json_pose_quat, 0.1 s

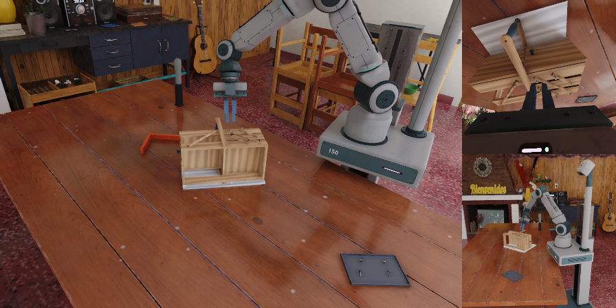R 368 -387 197, 33 28 -90, -59 81 4, 11. Base. Camera 1234 162 679, -73 -45 -52, -55 83 4
{"arm": {"position": [0.368, -0.387, 0.197], "rotation": [0.203, -0.299, 0.929, 0.085], "gripper": 0.011}, "base": [0.000, 0.000, 0.000]}

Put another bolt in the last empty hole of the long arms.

{"arm": {"position": [0.372, -0.370, 0.203], "rotation": [0.195, -0.374, 0.901, 0.102]}}
